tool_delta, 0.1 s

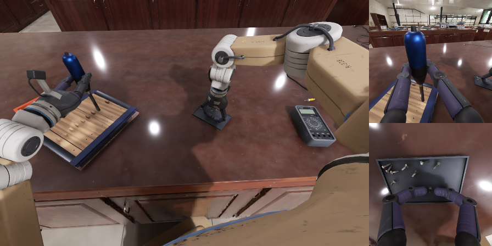R 123 542 475, -1 100 0, 74 1 -67, 13, tips 0 -15 130, 0 15 130. L -277 278 401, 18 9 98, 98 -4 -18, 23, tips 0 -6 151, 0 -45 156. Base. Head -28 50. Camera 543, 0 77 64, 100 0 0

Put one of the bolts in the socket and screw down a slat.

R500500500500500500501t500500500i500500501 L501500500500500500485t503446452i497572482
